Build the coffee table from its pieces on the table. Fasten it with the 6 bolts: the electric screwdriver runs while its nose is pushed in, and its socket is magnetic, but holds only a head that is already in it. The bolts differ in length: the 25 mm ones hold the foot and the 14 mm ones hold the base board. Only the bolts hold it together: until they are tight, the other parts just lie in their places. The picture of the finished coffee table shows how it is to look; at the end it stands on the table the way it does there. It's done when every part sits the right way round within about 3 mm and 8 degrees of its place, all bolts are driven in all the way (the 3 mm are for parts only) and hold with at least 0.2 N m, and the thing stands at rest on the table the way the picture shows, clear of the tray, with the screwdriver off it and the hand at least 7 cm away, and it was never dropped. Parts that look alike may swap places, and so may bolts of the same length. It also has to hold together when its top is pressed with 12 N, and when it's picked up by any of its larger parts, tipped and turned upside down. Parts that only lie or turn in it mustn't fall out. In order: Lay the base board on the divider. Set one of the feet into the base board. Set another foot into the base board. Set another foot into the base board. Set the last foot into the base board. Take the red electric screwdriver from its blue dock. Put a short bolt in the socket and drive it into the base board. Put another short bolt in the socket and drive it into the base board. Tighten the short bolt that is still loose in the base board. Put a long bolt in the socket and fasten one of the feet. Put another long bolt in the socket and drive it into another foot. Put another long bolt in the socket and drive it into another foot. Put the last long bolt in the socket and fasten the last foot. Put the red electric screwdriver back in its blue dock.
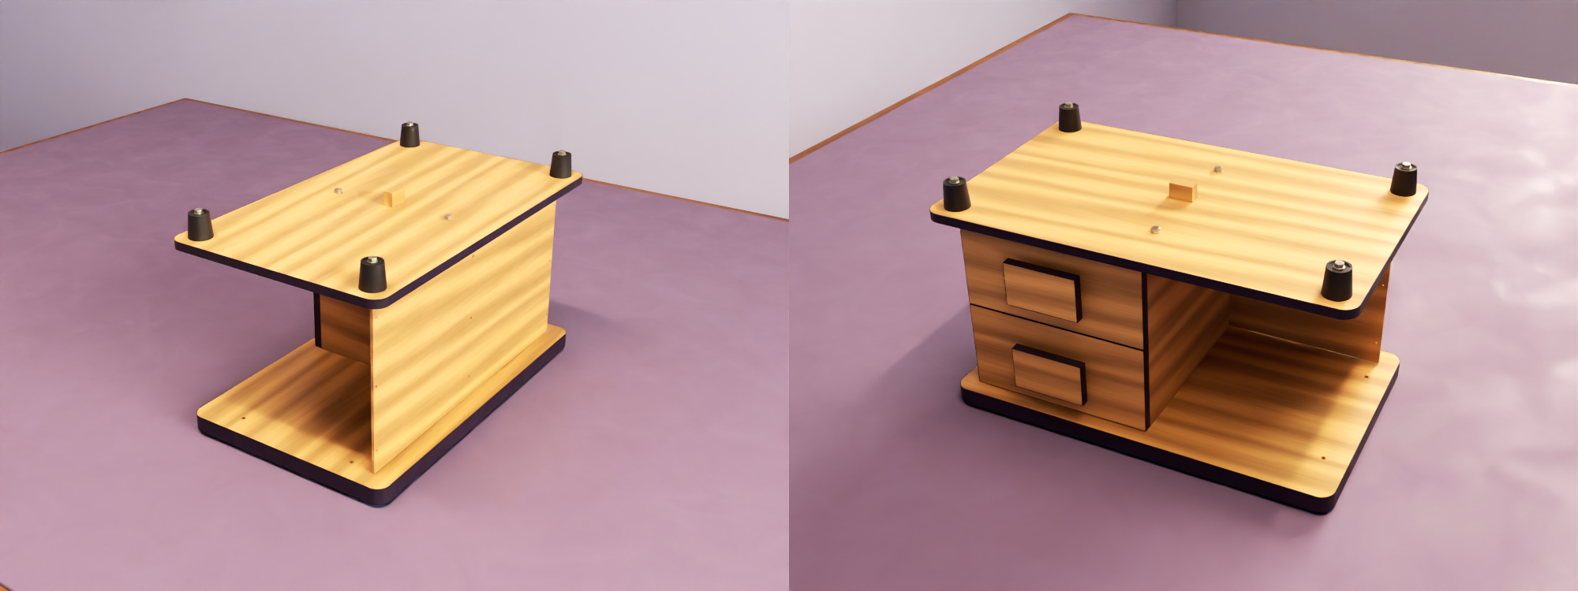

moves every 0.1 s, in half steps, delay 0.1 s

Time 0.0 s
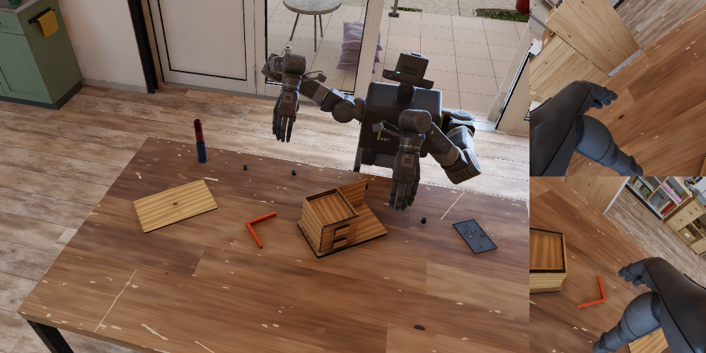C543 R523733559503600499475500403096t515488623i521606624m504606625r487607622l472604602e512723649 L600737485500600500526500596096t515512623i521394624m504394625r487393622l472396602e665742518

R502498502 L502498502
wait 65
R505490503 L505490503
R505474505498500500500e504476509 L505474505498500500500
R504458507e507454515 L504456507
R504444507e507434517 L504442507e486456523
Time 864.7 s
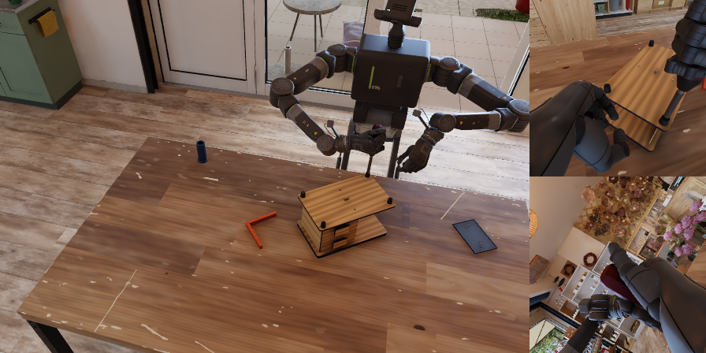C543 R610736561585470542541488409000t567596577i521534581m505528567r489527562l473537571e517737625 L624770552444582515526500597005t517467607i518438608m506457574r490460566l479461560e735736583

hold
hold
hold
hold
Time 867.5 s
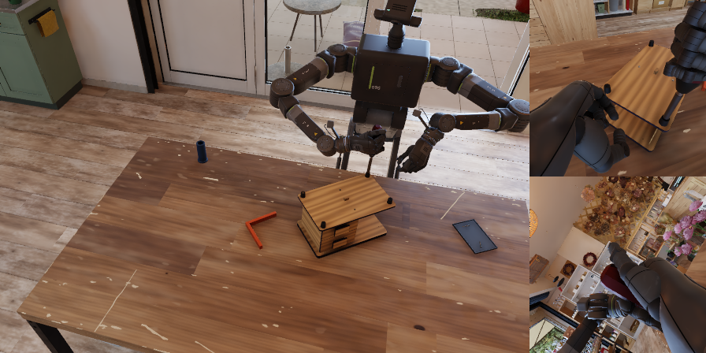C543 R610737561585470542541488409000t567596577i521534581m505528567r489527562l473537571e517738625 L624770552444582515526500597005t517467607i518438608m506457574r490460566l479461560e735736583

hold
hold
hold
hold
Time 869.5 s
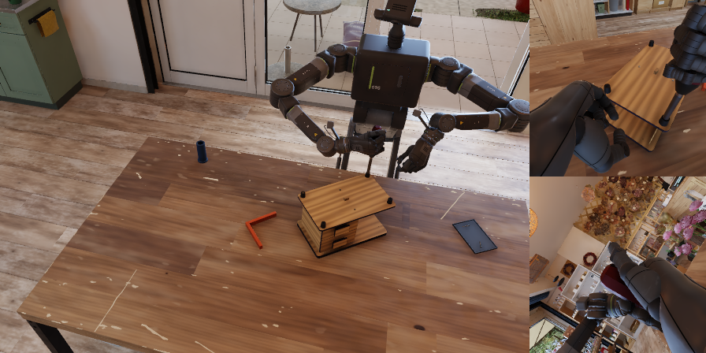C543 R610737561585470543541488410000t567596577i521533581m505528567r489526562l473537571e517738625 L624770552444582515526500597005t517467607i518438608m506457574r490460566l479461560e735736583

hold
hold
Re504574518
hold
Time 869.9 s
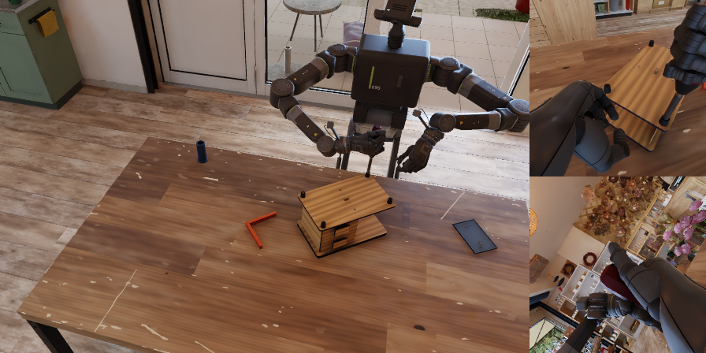C543 R610737561585470543541488410000t567596577i521534581m505528567r489526562l473537571e517743626 L624770552444582515526501597005t517467607i518438608m506457574r490460566l479461560e735736583

R496508499
hold
R498504500
R498498498
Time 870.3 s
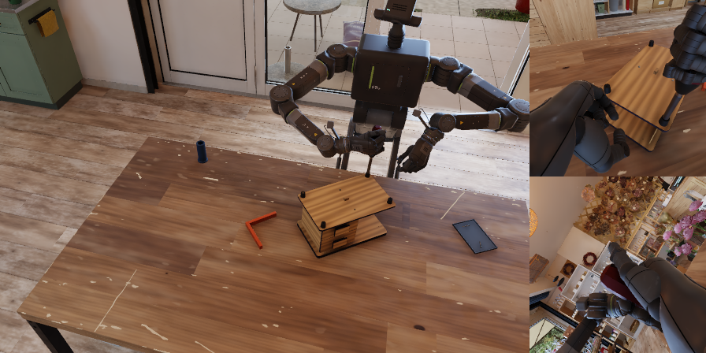C543 R610737561585470542541488410000t567596577i521533581m505528567r489526562l473537571e517747627 L624770552444582515526500597005t517467607i518438608m506457574r490460566l479461560e735736583

R498492498
R496484501
R496466503
R499448504
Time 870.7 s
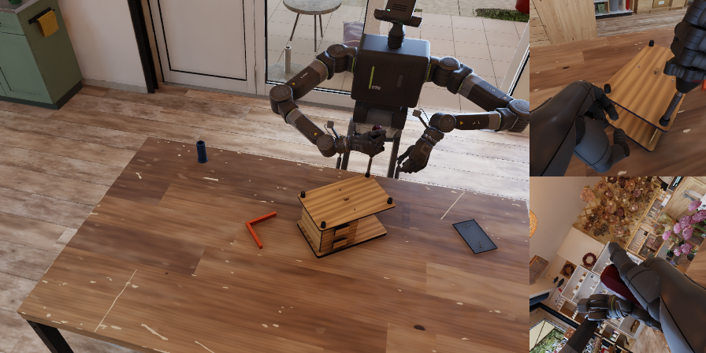C543 R609734560585469542540489409000t567596577i521533581m505528567r489526562l473537571e517745627 L624771551444582515526500597005t517467607i518438608m506457574r490460566l479461560e735736583

R499442506
R499442506
R501454504
R500472502
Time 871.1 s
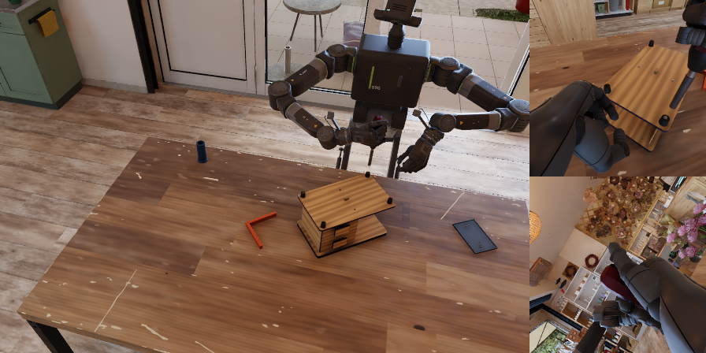C543 R609724561585469542541488409000t567596577i521533581m505528567r489526562l473537571e515740627 L624770552444582515526501597005t517467607i518438608m506457574r490460566l479461560e735736583

hold
hold
hold
R501496504
hold
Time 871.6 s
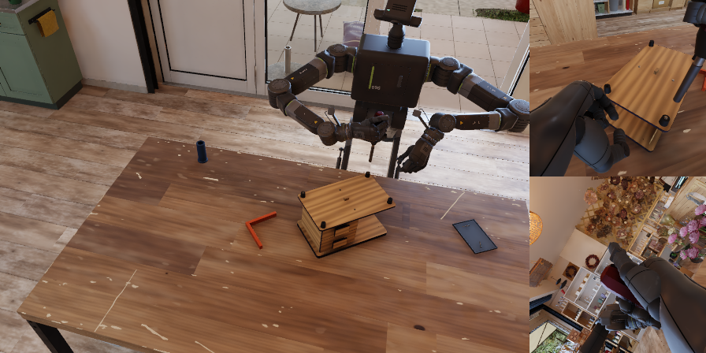C543 R609722561585469542541489409000t567596577i521533581m505528567r489526562l473537571e515739627 L624770552444582515526500597005t517467607i518438608m506457574r490460566l479461560e735736583

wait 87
Lt500499500i500501500
L501502496500496500500t500498499i500502499
L504510487500490498500t501495497i501505498m500500498r500500498l500500498
L514520477499480496500t500501500i500500501m500500499r500500499l500500499
L531532469499470494500t500501501i500499501m500500501r500500501l500500501
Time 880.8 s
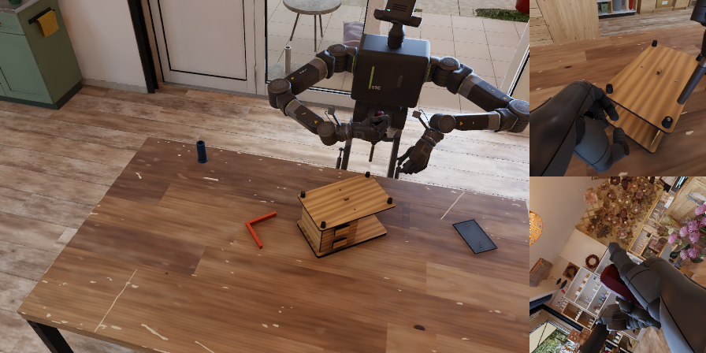C543 R609722561585469542540489409000t567596577i521533581m505528567r489526562l473537571e515739627 L624772549444582512521500598000t518464605i518441607m507457573r490460565l479461559e734737583

L546538466498464492500m500500501r500500501l500500501
L557540466498460492500
L559538470500460492500
L562540473500462492500
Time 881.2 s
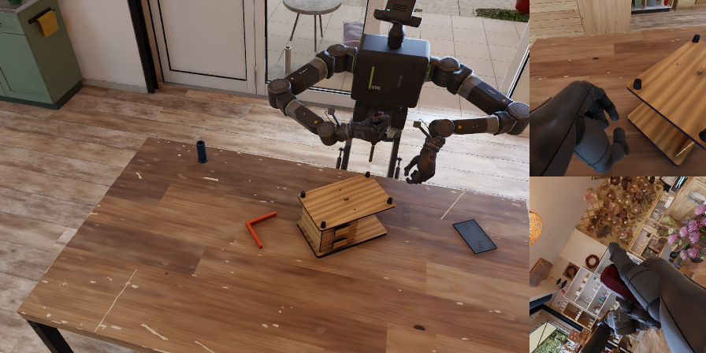C543 R609722561585469542540489409000t567596577i521533581m505528567r489526562l473537571e515739627 L634781541447585497495500600003t517466607i518439608m507457574r490460566l479461560e736741585

L563540477500462492500e508508509
L565540479502462491500
L565538477502462491500
L566540475502462491500
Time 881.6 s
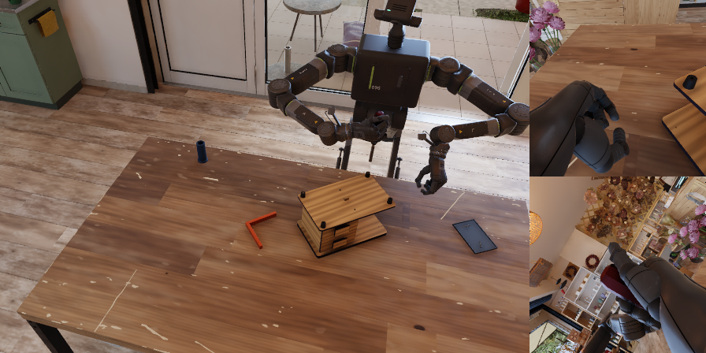C543 R609722561585469542540489409000t567596577i521533581m505528567r489526562l473537571e515739627 L648789535455588485468500595003t517466607i518439608m507457574r490460566l479461560e738743587

L568538474502462491500
L568538474504462491500
L570540474505460493500e498506500
L571542476505460493500
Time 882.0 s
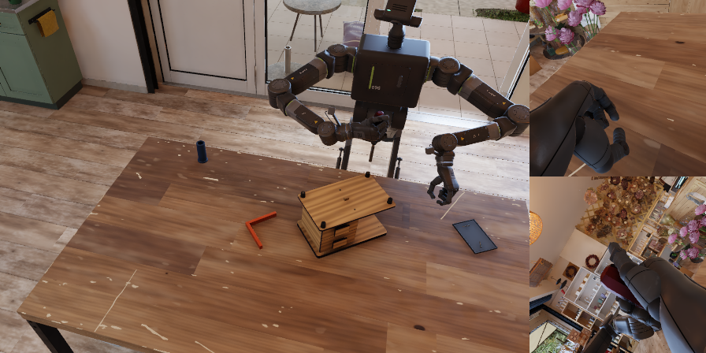C543 R609722561585469542540489409000t567596577i521533581m505528567r489526562l473537571e515739627 L662798529465591476443500582003t517466607i518439608m507457574r490460566l479461560e739746588

L571540476505462493500
L570540474505462493500
L570538472505462495500
L568538474505462495500
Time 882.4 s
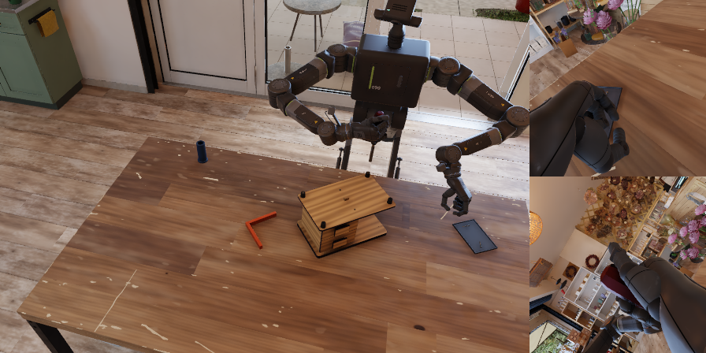C543 R609722561585469542540489409000t567596577i521533581m505528567r489526562l473537571e515739627 L678807522477593471423500563003t517466607i518439608m507457574r490460566l479461560e738748588

L571540476507462495500e489508494
L573538475507462496500
L573536475505462497500
L567534480505464497500
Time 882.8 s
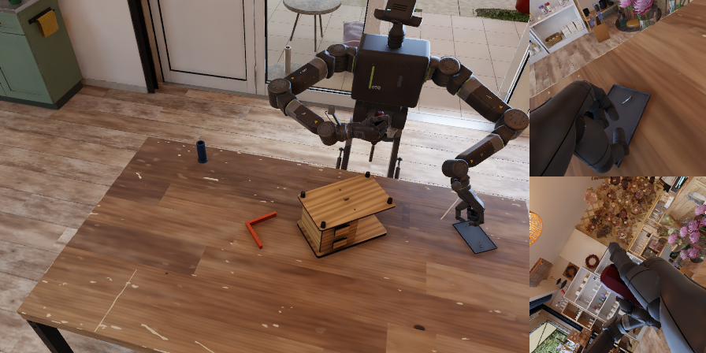C543 R609722561585469542540489409000t567596577i521533581m505528567r489526562l473537571e515739627 L695817515489595471407500537003t517466607i518439608m507457574r490460566l479461560e736751587

L556526483505472497500
L536516489504480497500
L519506494
L506500499500496500500
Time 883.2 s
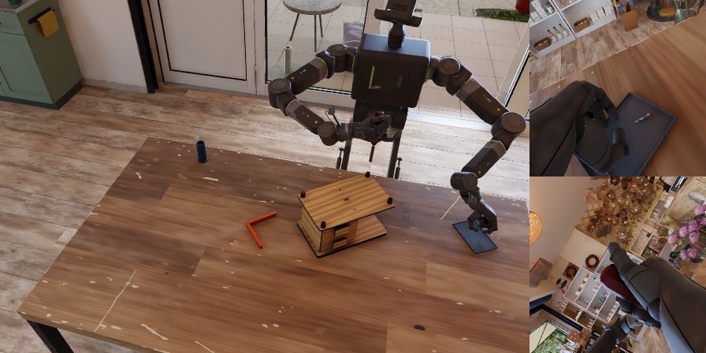C543 R610722561585469542540489409000t567596577i521533581m505528567r489526562l473537571e515739627 L704822512494596473402501522003t517466607i518439608m507457574r490460566l479461560e733753587

hold
hold
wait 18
Lt500502500i499499500
L497498495
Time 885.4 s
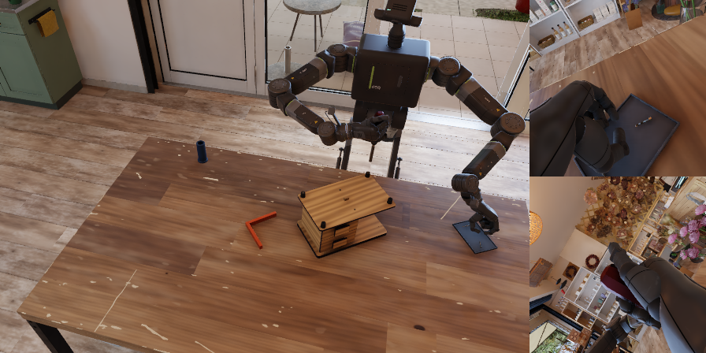C543 R610722561585469542541489409000t567596577i521533581m505528567r489526562l473537571e515739627 L704822512494596473402500521004t517467607i518439608m507457574r490460566l479461560e733753586

L495500485500498500500i500499500
L490504471500496500500e471502477
L490510461
L491514463500498500500
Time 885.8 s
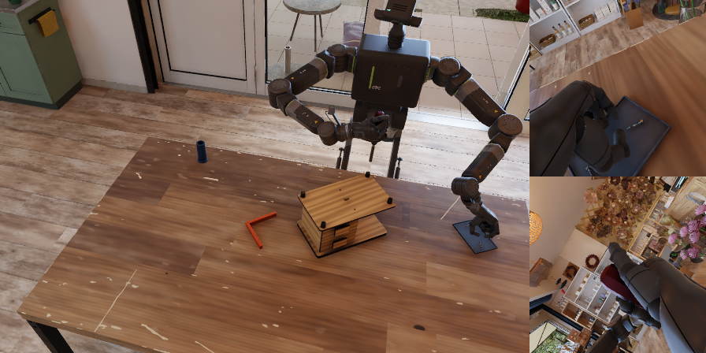C543 R610722561585469542541489409000t567596577i521533581m505528567r489526562l473537571e515739627 L703824506495596473402500520005t517468607i518438608m507457574r490460566l479461560e728754583

L493516477500498498500
L496516491
L500514498
L500508502
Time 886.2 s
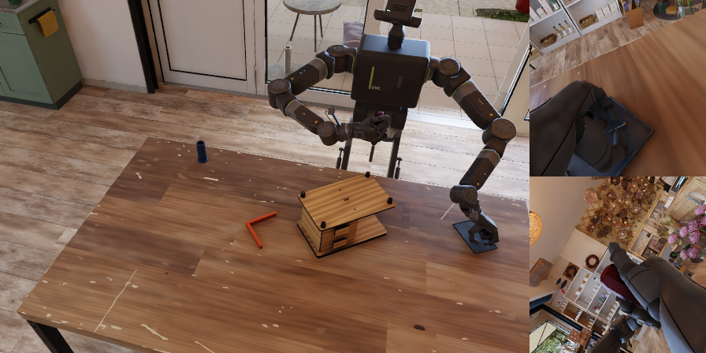C543 R609722561585469542541489409000t567596577i521533581m505528567r489526562l473537571e515739627 L702827503496596473402501519005t517468607i518438608m507457574r490460566l479461560e723756581

hold
hold
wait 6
L498500502
L498502502
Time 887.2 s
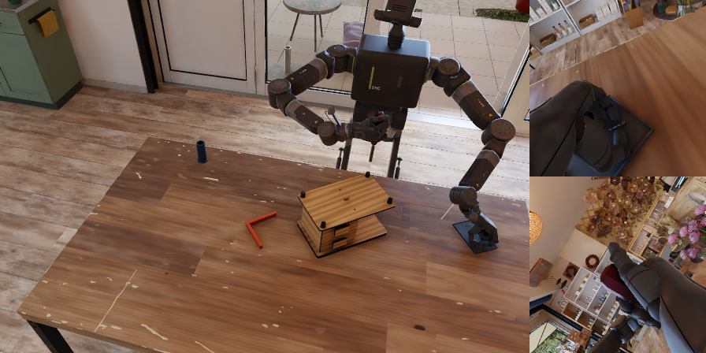C543 R610722561585469542540489409000t567596577i521533581m505528567r489526562l473537571e515739627 L702828503496596473402501519005t517468607i518438608m507457574r490460566l479461560e723756581

L498504502
L500504502
L500506502
hold
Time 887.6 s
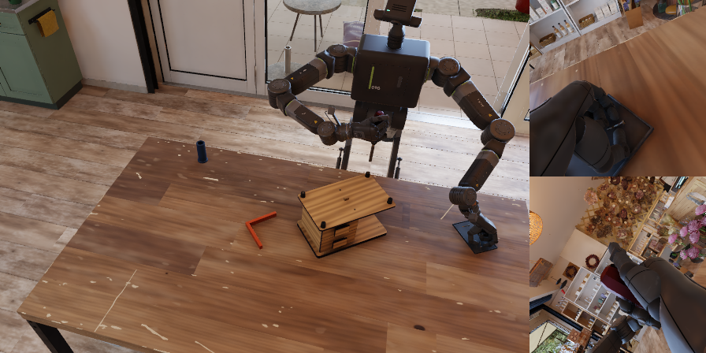C543 R609722561585469542540488409000t567596577i521533581m505528567r489526562l473537571e515739627 L702829503496596472402501519005t517468606i518438608m507457574r490460566l479461560e723757581

hold
Lt501499501
Lt501494498i501506497m500500499r500500499l500500499
Lt502488495i502511494m500500497r500500497l501500497
Lt501486493i502514493
Lt501489495m500500497r500500497l501500497
